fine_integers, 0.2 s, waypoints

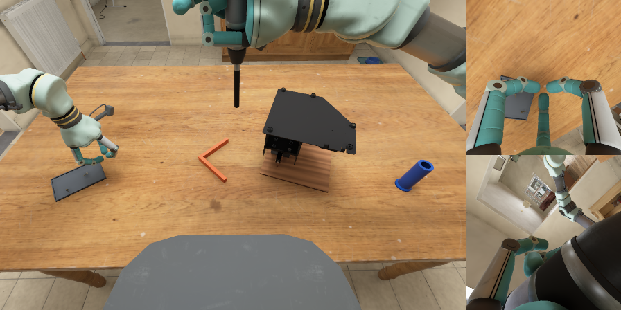R 426 69 504, 0 100 -1, -99 0 -16, 2, tips 0 0 136, -5 -3 83, 14 -16 80. L 520 376 87, 2 -13 -99, -16 -98 13, 13, tips 0 14 133, 12 -7 133, -13 -7 133. Base. Camera 103 0 600, 63 -1 -77, -1 -100 0
42623,6866,50398,-12866,10931,10834,191,0,34,13587,-453,-290,8255,1376,-1607,7981,52040,37632,8716,30008,-2378,526,1258,0,1406,13255,1228,-739,13276,-1272,-692,13276,0,0,0

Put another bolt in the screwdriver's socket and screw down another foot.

42639,6835,50419,-12916,10971,10805,382,0,40,13588,930,1809,2259,-2224,193,1981,51206,44551,6420,30875,-3126,112,1270,0,1418,13260,1238,-741,13271,-1257,-683,13248,-4,-7,3
